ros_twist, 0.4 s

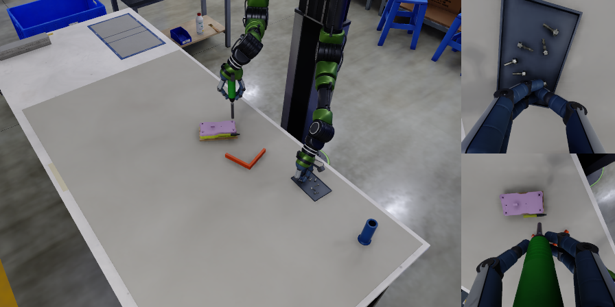R 481 85 1025, 0 1 -100, -86 51 0, 21, tips 0 -20 145, 12 19 146, -12 19 146. L 396 454 779, 0 0 -100, 100 8 0, 0, tips 0 3 143, 12 0 145, -12 -3 145. Base. Camera 1246 1074 1995, -42 -55 -73, -79 61 0

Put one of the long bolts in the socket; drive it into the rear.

right_twist: {linear: {x: 0.000, y: 0.000, z: 0.000}, angular: {x: 0.00, y: 0.00, z: 0.00}}
right_gripper: {position: 0.007}
right_thumb: {thumb_x: 0.000, thumb_y: 0.000, thumb_z: 0.000}
right_index: {index_x: 0.000, index_y: 0.000, index_z: 0.000}
right_middle: {middle_x: 0.000, middle_y: 0.000, middle_z: 0.000}
left_twist: {linear: {x: 0.000, y: -0.001, z: 0.000}, angular: {x: 0.00, y: 0.00, z: 0.00}}
left_gripper: {position: 0.000}
left_thumb: {thumb_x: 0.000, thumb_y: -0.006, thumb_z: -0.004}
left_index: {index_x: 0.000, index_y: 0.005, index_z: -0.003}
left_middle: {middle_x: 0.000, middle_y: 0.005, middle_z: -0.001}
cmd_vel: {linear: {x: 0.000, y: 0.000}, angular: {z: 0.000}}
